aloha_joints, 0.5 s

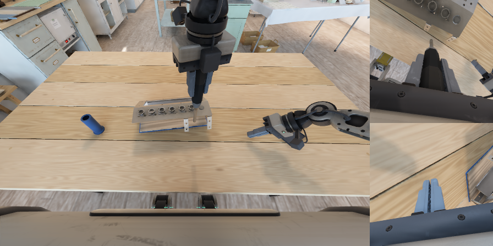R joints 45 78 -74 105 -64 47 7, 368 -272 44, 11 62 -78, 2 78 63, 2. L joints 117 8 -101 96 -64 82 102, 371 -34 275, 0 0 -100, 33 -95 0, 28. Torso joints 390. Base. Head 0 55. Camera 112 0 492, 57 0 -82, 0 -100 0
[2.050, 0.147, -1.767, 1.670, -1.112, 1.424, 1.772, 0.25, 0.782, 1.369, -1.291, 1.833, -1.120, 0.814, 0.126, 0.02, 0.390, 0.000, 0.000, 0.000, 0.000, 0.961]

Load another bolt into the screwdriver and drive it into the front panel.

[2.101, -0.100, -1.723, 1.621, -1.046, 1.368, 2.125, 0.00, 0.690, 1.337, -1.237, 1.850, -1.027, 0.835, -0.579, 0.00, 0.390, 0.000, 0.000, 0.000, 0.000, 0.960]
